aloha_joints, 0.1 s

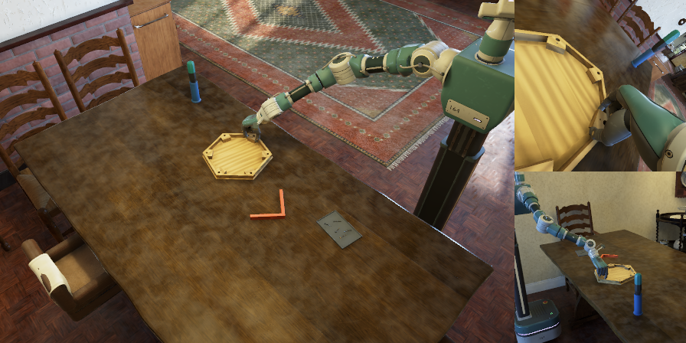R joints 5 64 -21 52 37 -44 70, 370 -720 789, -2 1 -100, 26 -97 -1, 22, tips 15 21 124, 15 71 125, 6 45 62, -10 43 56, -22 42 51. Torso joints 793. Base. Camera 1261 321 2011, -46 -52 -72, -73 68 -2
[0.091, 1.113, -0.359, 0.909, 0.649, -0.769, 1.230, 0.23, 0.015, 0.021, 0.124, 0.015, 0.071, 0.125, 0.006, 0.045, 0.062, -0.010, 0.043, 0.056, -0.022, 0.042, 0.051, 0.793, 0.000, 0.000, 0.000]

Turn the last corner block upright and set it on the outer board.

[0.088, 1.110, -0.359, 0.905, 0.648, -0.764, 1.230, 0.08, 0.015, 0.030, 0.123, 0.016, 0.061, 0.123, 0.006, 0.045, 0.062, -0.010, 0.043, 0.056, -0.021, 0.041, 0.051, 0.792, 0.000, 0.000, 0.000]
